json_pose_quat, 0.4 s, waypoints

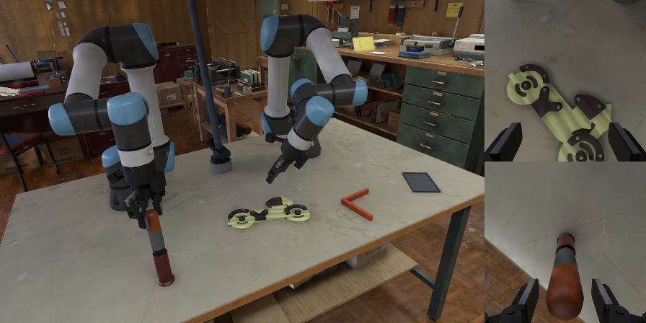R 552 -390 982, 1 0 -100, -71 70 -1, 56. L 446 36 926, -45 -26 -86, -50 86 0, 85. Camera 1285 -443 1445, -83 35 -44, 42 90 -7
{"right": {"position": [0.552, -0.390, 0.982], "rotation": [0.005, -0.384, 0.923, -0.003], "gripper": 0.056}, "left": {"position": [0.446, 0.036, 0.926], "rotation": [0.259, 0.252, -0.930, 0.069], "gripper": 0.085}}

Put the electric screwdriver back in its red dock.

{"right": {"position": [0.552, -0.390, 1.056]}, "left": {"rotation": [0.259, 0.253, -0.930, 0.069]}}
